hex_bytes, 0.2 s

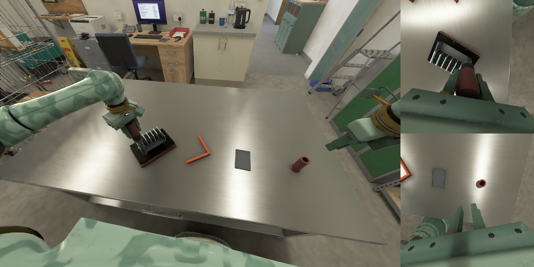R 410 333 232, -4 98 20, 98 0 18, 20. L -274 415 359, 0 100 0, -54 0 -84, 37. Base. Head 10 50. Camera 626, 0 76 64, 100 0 0

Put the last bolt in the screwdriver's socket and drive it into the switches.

800800800800800800D237FD7FC80F800800800C10800800800800800
